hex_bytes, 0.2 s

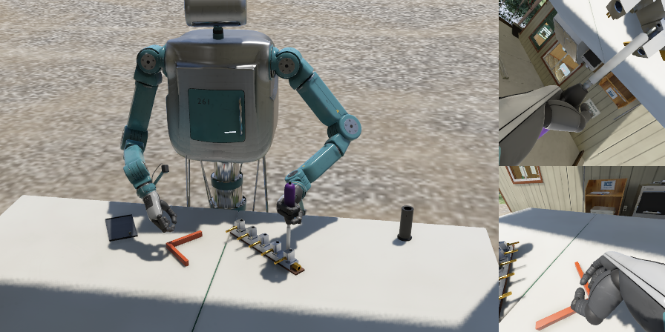R -260 1004 1647, 64 76 8, -10 19 -98, 1, tips 17 35 106, 18 59 108, 6 43 74. L 134 887 1492, 45 -1 -89, 88 12 45, 0, tips 35 -64 103, 20 -37 68, 5 -37 67. Base. Camera 1841, -1 43 90, 100 2 0

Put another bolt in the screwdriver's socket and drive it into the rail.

800800800800800800FBB800800800800800800800800800824803805800800800FFF800800800800800800800800800800800800
